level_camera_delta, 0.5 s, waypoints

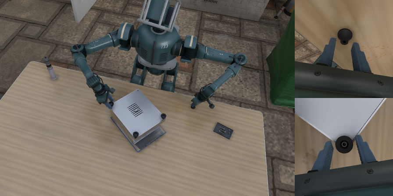R -158 1163 784, 39 92 -4, -7 -2 -100, 46. L 404 1288 887, -13 96 23, -85 0 -53, 32. Base. Camera 1332, 5 81 58, 100 -6 0

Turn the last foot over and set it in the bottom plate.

R500500500 L499514500499500500468
